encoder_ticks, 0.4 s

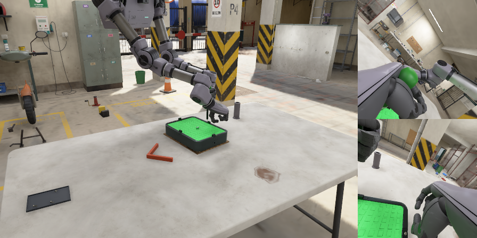R joints 31 -7 45 37 -50 -54, 592 -78 137, -2 22 -98, 75 65 13, 1, tips 15 35 108, 22 58 110, 5 44 74, -11 40 66, -27 38 60. L joints 11 -1 65 94 -71 -15, 456 -5 253, -30 -95 -1, -95 30 -1, 0, tips 15 -22 123, 19 -28 114, 5 -43 76, -11 -39 75, -26 -36 73. Torso joints 670. Base. Camera 975 -1273 641, -43 83 -37, 89 46 -1
2400,1970,2560,2466,1474,1438,1,15,35,108,22,58,110,5,44,74,-11,40,66,-27,38,60,2178,2041,2787,3122,1241,1873,0,15,-22,123,19,-28,114,5,-43,76,-11,-39,75,-26,-36,73,670,0,0,2048

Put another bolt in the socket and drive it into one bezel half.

2400,1970,2559,2467,1474,1437,1,15,35,108,22,58,110,5,44,74,-11,40,66,-27,38,60,2177,2040,2790,3118,1242,1874,0,20,-40,120,18,-13,101,5,-42,73,-11,-41,66,-27,-37,59,662,0,0,2048
